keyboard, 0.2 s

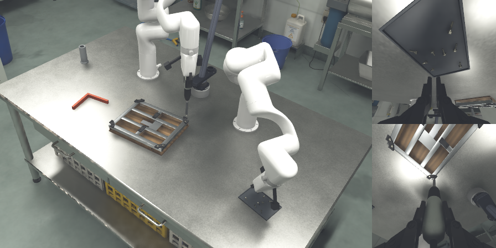R 43 965 1400, 0 100 -1, -15 1 99, 31. L 338 1168 971, -11 89 43, -97 0 -26, 8. Camera 1989, 2 66 75, 100 -3 0

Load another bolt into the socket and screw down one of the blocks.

R> a1 f1 x31 L> d1 s1
